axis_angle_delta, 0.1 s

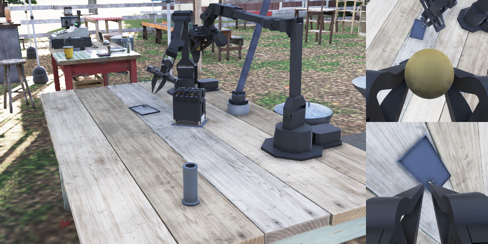R 332 -225 89, 42 -13 -90, 79 -44 43, 10. L 224 20 302, 19 -50 -85, -94 -35 0, 35. Camera 897 1484 525, -36 -88 -31, -92 39 -2

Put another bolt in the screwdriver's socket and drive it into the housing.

right position: 1.1 -1.2 -1.8; rotation: 0.36 0.26 -0.90 19.1
left position: 0.0 0.0 0.0; gripper: 2.5
